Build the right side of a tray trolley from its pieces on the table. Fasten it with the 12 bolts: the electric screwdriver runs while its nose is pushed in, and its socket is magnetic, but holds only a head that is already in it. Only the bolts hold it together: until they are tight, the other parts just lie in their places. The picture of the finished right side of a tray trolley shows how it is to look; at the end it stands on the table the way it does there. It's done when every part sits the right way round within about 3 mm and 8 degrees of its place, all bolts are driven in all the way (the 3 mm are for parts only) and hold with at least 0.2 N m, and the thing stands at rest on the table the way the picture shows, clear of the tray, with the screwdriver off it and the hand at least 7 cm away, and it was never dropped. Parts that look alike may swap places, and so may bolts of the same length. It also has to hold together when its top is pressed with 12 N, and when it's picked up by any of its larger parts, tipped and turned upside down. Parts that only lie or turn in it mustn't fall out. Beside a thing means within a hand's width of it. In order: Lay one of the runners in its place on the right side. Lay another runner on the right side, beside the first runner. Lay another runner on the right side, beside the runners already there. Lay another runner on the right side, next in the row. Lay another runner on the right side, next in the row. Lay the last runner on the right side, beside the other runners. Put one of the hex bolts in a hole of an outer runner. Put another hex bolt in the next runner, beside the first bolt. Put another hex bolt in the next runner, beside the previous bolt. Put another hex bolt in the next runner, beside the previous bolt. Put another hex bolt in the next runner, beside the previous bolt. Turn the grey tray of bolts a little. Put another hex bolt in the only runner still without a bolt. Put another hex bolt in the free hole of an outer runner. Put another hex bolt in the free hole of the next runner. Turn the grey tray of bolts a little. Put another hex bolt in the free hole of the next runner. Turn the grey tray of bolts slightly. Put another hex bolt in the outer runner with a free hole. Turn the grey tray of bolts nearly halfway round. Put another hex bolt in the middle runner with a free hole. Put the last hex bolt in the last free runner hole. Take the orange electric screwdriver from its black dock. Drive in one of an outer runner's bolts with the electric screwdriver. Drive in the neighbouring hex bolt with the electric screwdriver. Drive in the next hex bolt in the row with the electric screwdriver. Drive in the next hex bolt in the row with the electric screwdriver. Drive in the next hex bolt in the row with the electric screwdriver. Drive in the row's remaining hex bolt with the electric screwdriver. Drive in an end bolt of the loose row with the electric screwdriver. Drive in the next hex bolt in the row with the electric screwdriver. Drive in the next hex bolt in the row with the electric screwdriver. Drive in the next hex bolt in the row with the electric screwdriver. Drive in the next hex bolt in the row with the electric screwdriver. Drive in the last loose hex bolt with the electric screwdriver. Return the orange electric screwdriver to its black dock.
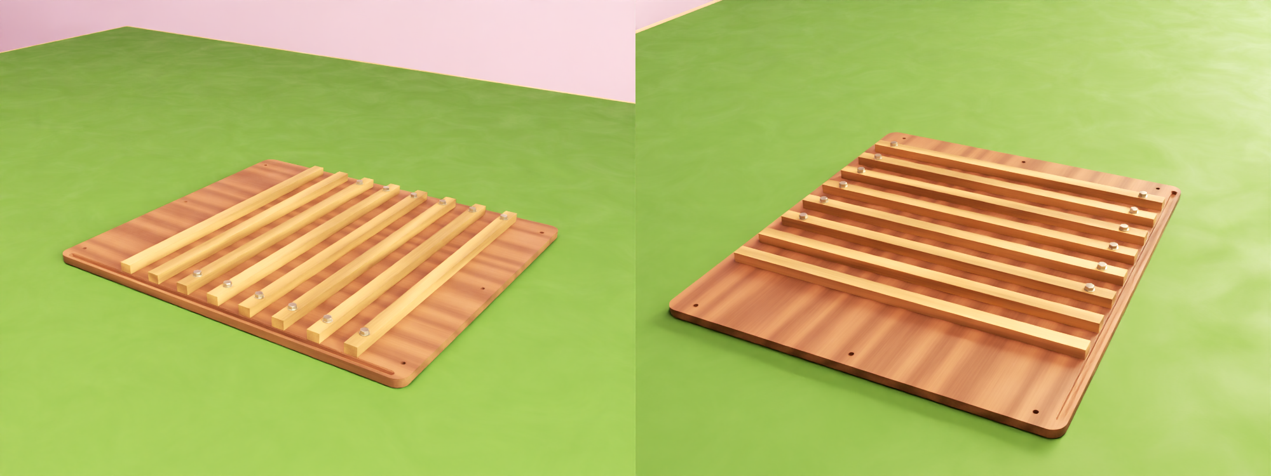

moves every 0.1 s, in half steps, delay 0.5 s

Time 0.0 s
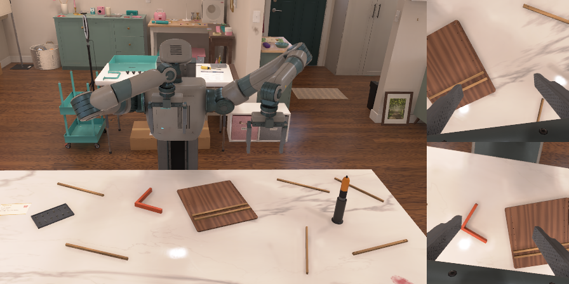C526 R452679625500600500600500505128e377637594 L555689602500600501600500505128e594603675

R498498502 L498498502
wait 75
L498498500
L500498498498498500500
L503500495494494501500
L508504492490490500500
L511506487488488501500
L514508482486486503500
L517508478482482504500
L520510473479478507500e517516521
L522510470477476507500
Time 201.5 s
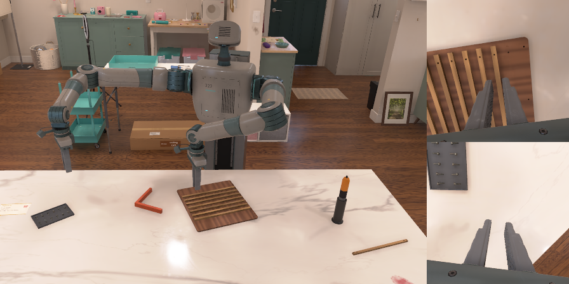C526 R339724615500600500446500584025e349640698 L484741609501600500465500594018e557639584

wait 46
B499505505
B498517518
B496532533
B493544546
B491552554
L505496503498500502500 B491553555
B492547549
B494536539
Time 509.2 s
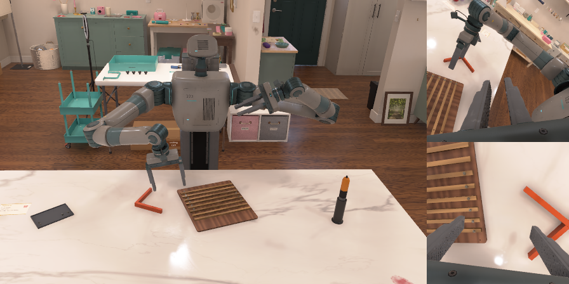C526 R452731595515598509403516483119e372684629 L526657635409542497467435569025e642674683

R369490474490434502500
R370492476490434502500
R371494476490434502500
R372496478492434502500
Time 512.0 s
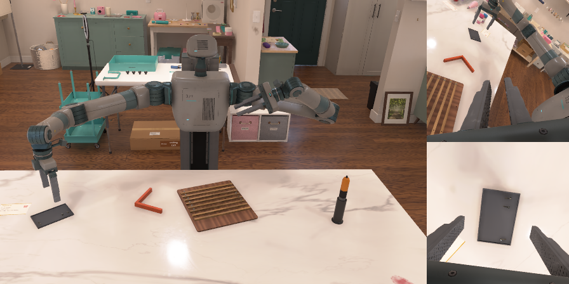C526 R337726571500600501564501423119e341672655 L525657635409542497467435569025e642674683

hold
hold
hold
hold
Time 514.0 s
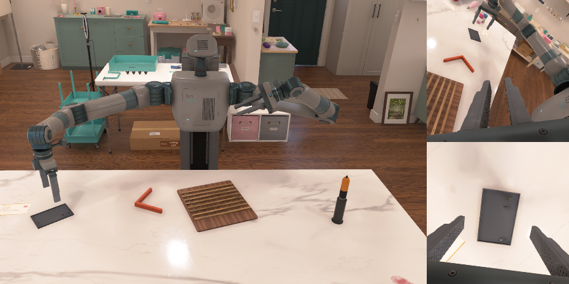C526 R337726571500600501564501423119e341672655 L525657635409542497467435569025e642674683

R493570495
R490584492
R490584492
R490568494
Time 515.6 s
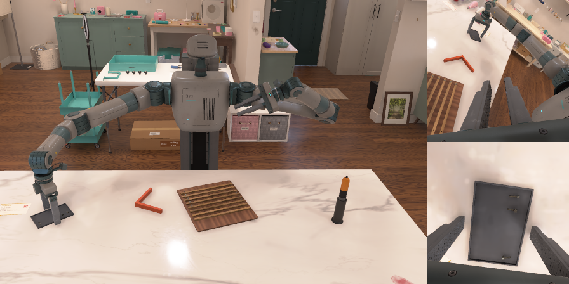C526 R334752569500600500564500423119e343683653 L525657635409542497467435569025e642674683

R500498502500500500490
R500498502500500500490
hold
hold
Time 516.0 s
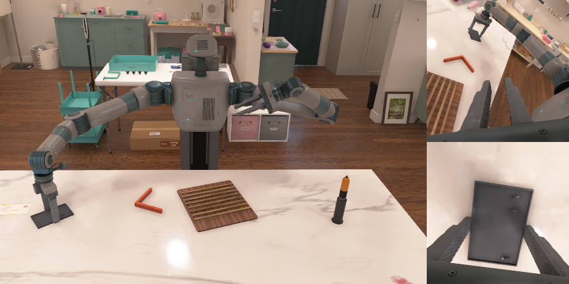C526 R334752569500600500564500424096e343683653 L525657635409542497467435569025e642674683

hold
hold
hold
hold
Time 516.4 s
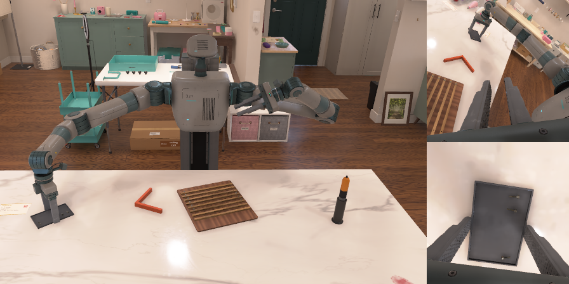C526 R334752569500600500564500424096e343683653 L525657635409542497467435569025e642674683

hold
hold
hold
hold
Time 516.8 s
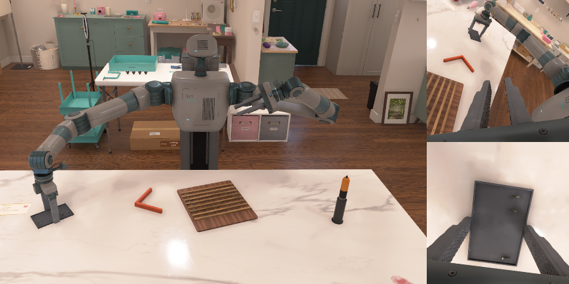C526 R334752569500600500564500424096e343683653 L525657635409542497467435569025e642674683

hold
hold
hold
R500496502
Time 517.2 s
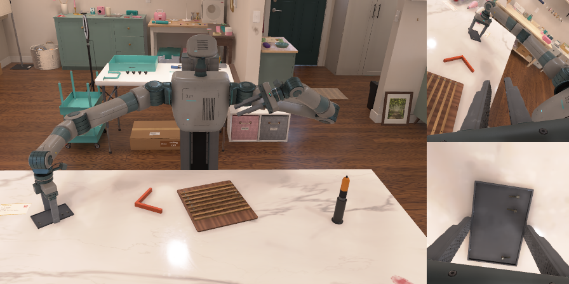C526 R334752569500600500564500424096e343683653 L525657635409542497467435569025e642674683

hold
R502494502
R500492502
hold
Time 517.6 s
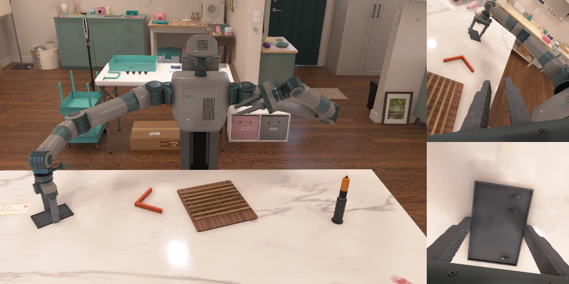C526 R334752569500600500564500424096e343683653 L525657635409542497467435569025e642674683

R500490502498502500500
R500488502500504500500
R500486502500508500500
R502486502498512500500
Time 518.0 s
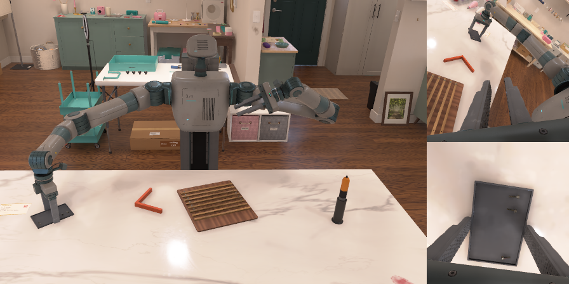C526 R334752569500600500564500424096e343683653 L525657635409542497467435569025e642674683

R504488501498516500500
R503490503500518500500
R501484504500520500500
R502484502500520500500
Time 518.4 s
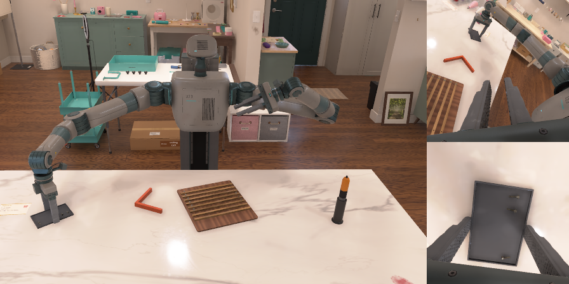C526 R334752569500600500563500423096e343683654 L525657635409542497467435569025e642674683

R502486502498520500500
R503492503500518500500
R501494504500514500500
R501496504
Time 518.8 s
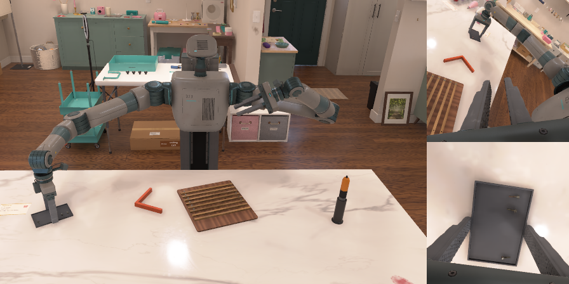C526 R334752569500600500555500417096e343683654 L525657635409542497467435569025e642674683

R503496503
R503496503
R502494502
R500494502
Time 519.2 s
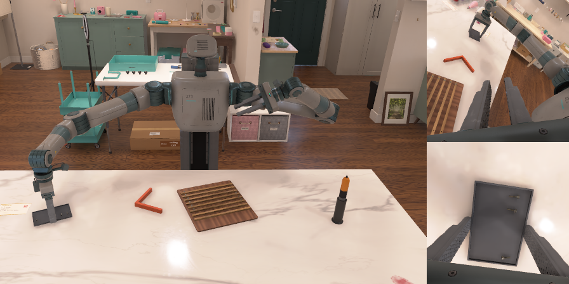C526 R334751569500600500544500410096e342683654 L525657635409542497467435569025e642674683

R502494502
hold
hold
hold
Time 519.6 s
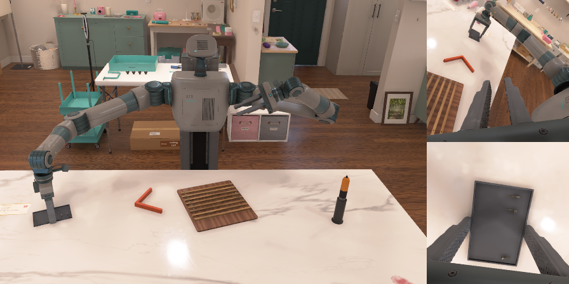C526 R334752569500600500543500410096e343683654 L525657635409542497467435569025e642674683

hold
hold
hold
hold
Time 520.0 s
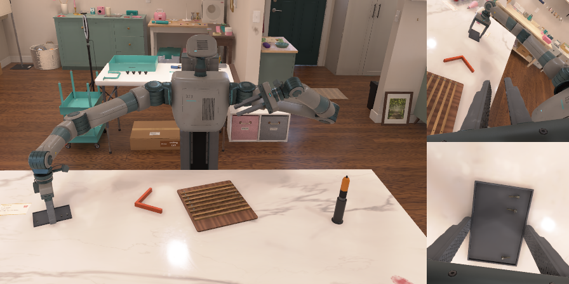C526 R334752569500600500543500410096e343683654 L525657635409542497467435569025e642674683

hold
hold
hold
hold
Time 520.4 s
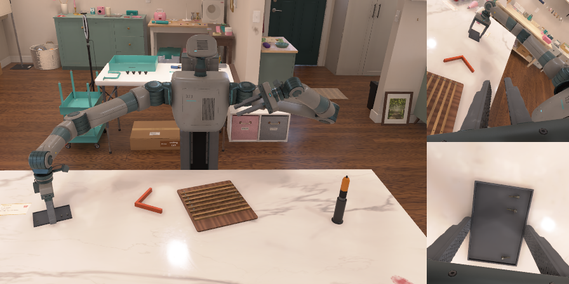C526 R334752569500600500543500410096e343683654 L525657635409542497467435569025e642674683

hold
hold
hold
hold
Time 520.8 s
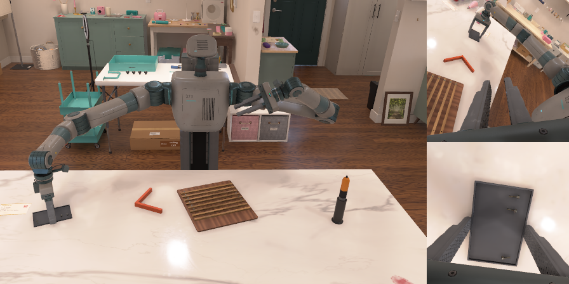C526 R334752569500600500543500410096e343683654 L525657635409542497467435569025e642674683

hold
hold
hold
hold
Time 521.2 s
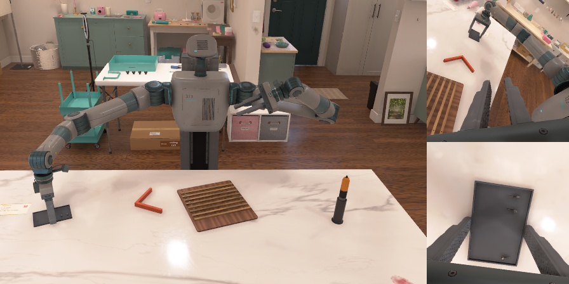C526 R334752569500600500543500410096e343683654 L525657635409542497467435569025e642674683

hold
hold
hold
hold
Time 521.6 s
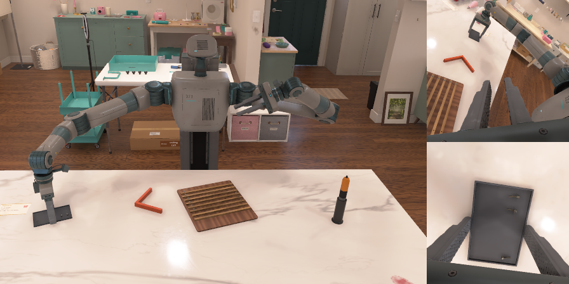C526 R334752569500600500543500410096e343683654 L525657635409542497467435569025e642674683

hold
hold
hold
hold
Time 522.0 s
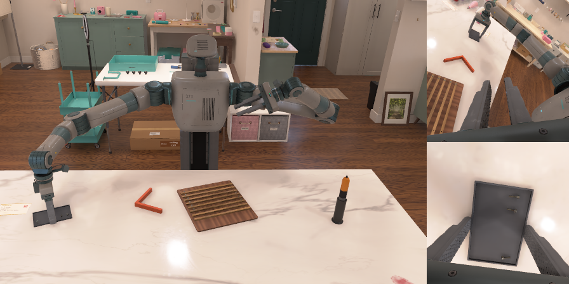C526 R334752569500600500543500410096e343683654 L525657635409542497467435569025e642674683

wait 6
R500498502500502500522
hold
hold
hold
hold
hold
R503496503
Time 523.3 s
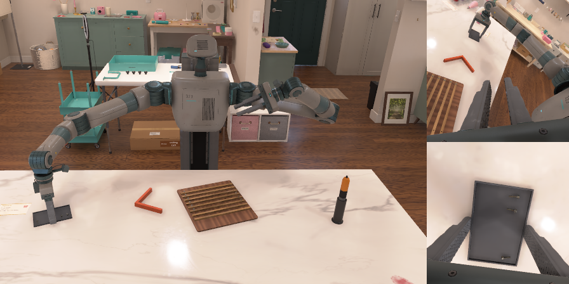C526 R334752569500600500543500410096e343683654 L525657635409542497467435569025e642674683

R502490502
R500482502498500500500
R500472500498502498500
R496466501493510495500
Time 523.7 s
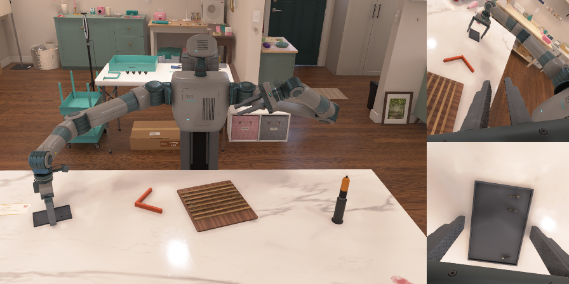C526 R334752569500600500542500409118e343683653 L525657635409542497467435569025e642674683

R494462501490520490500
R488464503482530486460
R486468501477540479460
R482476502473548473460
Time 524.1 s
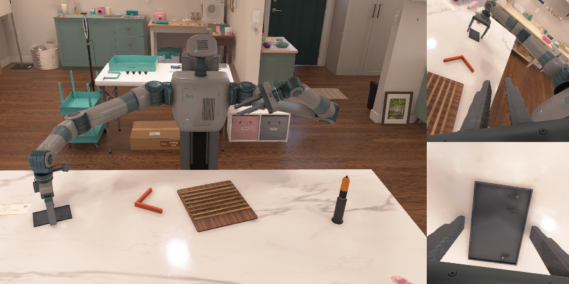C526 R334751568500600500542500409118e343683653 L525657635409542497467435569025e642674683

R480480501472554467460
R480484501473556463460
R477486499474554459469
R475488499476554456500
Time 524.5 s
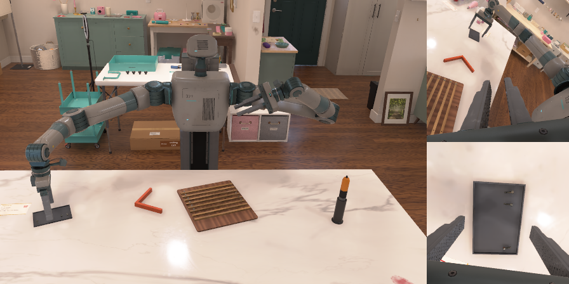C526 R333745568505600493532492406109e339681657 L525657635409542497467435569025e642674683

R476490501477552454500
R476490503478550450500e475502561
R476492503480546447500
R474494502481544445500
